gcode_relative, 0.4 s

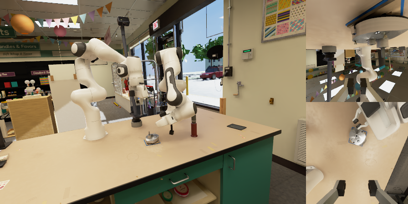R 386 -79 1050, -1 4 -100, 99 12 0, 42. L 374 47 880, -67 -61 -41, 65 -75 6, 11. Camera 1318 -375 1227, -91 38 -18, 40 91 -7

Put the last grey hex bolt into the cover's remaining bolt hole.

T1 G91 G1 X0.0 Y-0.1 Z0.0
T2 G91 G1 X17.1 Y8.7 Z20.1 A0.6 B-1.8 C-0.9 S11.1
